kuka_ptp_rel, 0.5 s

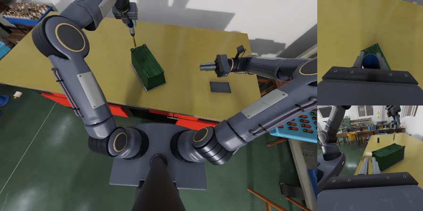R joints 35 33 10 92 47 90 50, 452 -210 1028, 0 99 -16, 100 0 0, 10. L joints -7 41 7 53 -31 63 15, 692 194 1091, 49 0 -87, 0 -100 0, 35. Torso joints 480. Base. Camera 32 2 1469, 39 2 -92, 5 -100 0

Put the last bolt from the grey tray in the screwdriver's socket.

R: PTP_REL {A1 0.03, A2 -0.06, A3 0.00, A4 0.08, A5 0.00, A6 0.00, A7 -0.05}
L: PTP_REL {A1 4.63, A2 6.20, A3 0.53, A4 -8.67, A5 1.79, A6 0.10, A7 -6.32}
L: GRIP(0.2)
